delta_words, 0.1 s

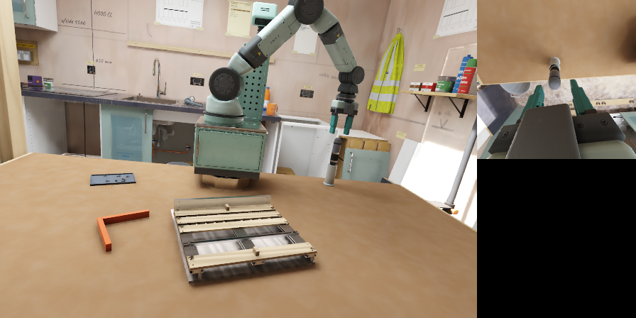R 440 158 1139, 0 100 -1, -99 0 -17, 54. Camera 1160, 3 27 96, 99 -11 0

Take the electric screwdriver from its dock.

R right 4 down 5 away 5 ccw 1
